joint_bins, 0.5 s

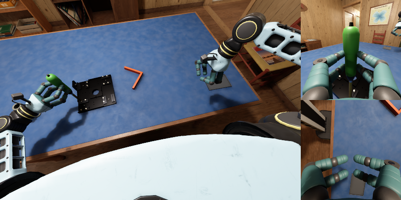R joints 41 88 -43 124 101 -82 28, 366 -303 952, -2 26 -97, 99 11 0, 9, tips 19 -13 109, 19 13 109, -19 13 109, -19 -13 109. L joints -14 32 20 94 124 -66 1, 472 308 934, 63 -78 1, -78 -63 0, 22, tips 18 19 130, 19 -19 130, -19 -19 131, -19 19 131. Torso joints 690. Base. Camera 113 -14 1369, 43 -10 -90, -22 -97 0

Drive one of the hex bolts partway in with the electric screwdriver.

128 127 128 127 128 127 128 21 128 128 128 128 128 128 128 128 128 128 128 128 129 127 127 126 128 127 126 17 128 128 128 128 128 128 128 128 128 128 128 128 128 128 128 128
